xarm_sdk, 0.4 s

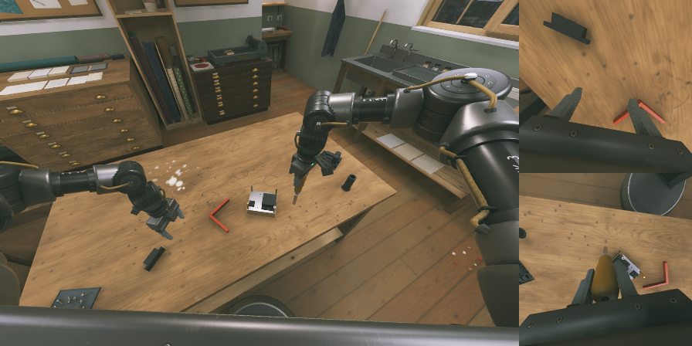R 545 -137 290, 1 0 -100, -75 66 0, 35. L 420 350 134, -4 -10 -99, 98 -18 -2, 80. Base. Camera 130 2 798, 66 2 -75, 3 -100 0
right.set_servo_cartesian([545.3, -137.5, 290.2, -179.8, 0.3, -131.5])
right.set_gripper_position(268)
left.set_servo_cartesian([419.6, 349.9, 134.4, -178.9, 6.2, 79.7])
left.set_gripper_position(621)
base.move(0.0, 0.0, 0.0)

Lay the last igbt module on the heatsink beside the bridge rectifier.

right.set_servo_cartesian([544.7, -136.6, 291.5, -179.7, 0.3, -131.5])
right.set_gripper_position(0)
left.set_servo_cartesian([380.8, 429.0, 94.4, -177.9, 25.5, 75.5])
